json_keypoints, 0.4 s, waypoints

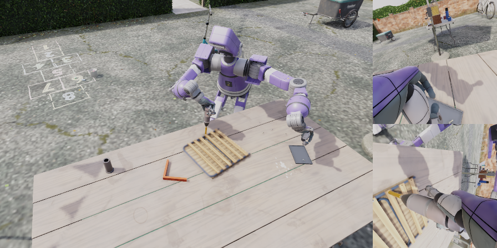R 555 48 189, 56 53 -63, -82 47 -32, 0, tips 70 93 79, 21 37 84, 4 38 73, -12 43 47. L 468 593 129, 13 29 -95, 92 -38 1, 4, tips 18 -33 106, 18 -61 108, 7 -43 74, -10 -40 66. Base. Camera 1595 383 1063, -69 -33 -64, -43 90 -1
{"right": {"points": [487.9, -16.3, 265.1, 563.1, 43.1, 192.2, 546.7, 52.5, 185.7], "thumb": [70.4, 92.9, 78.8], "index": [21.0, 37.3, 84.0], "middle": [4.4, 38.4, 73.0], "ring": [-12.4, 42.6, 47.1]}, "left": {"points": [453.4, 558.7, 242.9, 479.5, 588.6, 129.0, 457.3, 597.7, 128.9], "thumb": [17.5, -33.3, 106.3], "index": [18.2, -61.2, 108.1], "middle": [6.6, -43.5, 74.0], "ring": [-10.0, -39.9, 66.0]}, "base": [0.0, 0.0, 0.000]}

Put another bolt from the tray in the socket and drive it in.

{"right": {"points": [489.1, -13.8, 265.7, 564.2, 45.5, 192.6, 547.8, 54.9, 186.1], "thumb": [64.6, 95.4, 80.7], "index": [21.0, 35.6, 78.2], "middle": [4.9, 39.1, 67.0], "ring": [-13.1, 45.3, 46.4]}, "left": {"points": [453.2, 558.7, 243.0, 479.1, 588.6, 129.1, 457.1, 597.6, 129.0], "thumb": [17.5, -33.3, 106.6], "index": [18.1, -60.5, 108.1], "middle": [6.5, -43.5, 73.6], "ring": [-10.0, -40.3, 65.7]}}
